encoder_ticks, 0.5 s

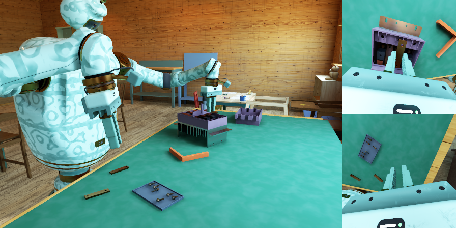R joints 92 66 -69 121 129 -116 67, 453 -289 252, 16 8 -98, 43 -90 -1, 17. L joints 51 64 -26 95 125 -139 -136, 472 461 173, 0 -1 -100, -44 -90 1, 17. Torso joints 277. Base. Camera 798 -733 445, -40 88 -23, 91 41 -1
3098,2801,1266,3422,3513,724,2814,17,2623,2775,1754,3131,3471,466,501,17,277,0,0,2048

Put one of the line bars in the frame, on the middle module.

3099,2801,1266,3422,3513,724,2814,17,2594,2769,1774,3123,3439,483,472,0,277,0,0,2048
